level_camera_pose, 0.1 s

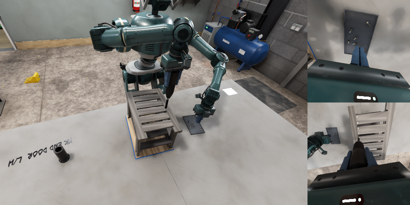R 113 360 511, 0 100 0, -91 0 -42, 37. L 347 675 577, -5 100 -3, 99 5 15, 2. Base. Camera 735, 7 69 72, 99 -10 0
R528590378500600500409500458037 L587669394495600497599505515002 B500500500

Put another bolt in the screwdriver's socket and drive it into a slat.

R531587383500600500409500458000 L583661398478597490590524537000
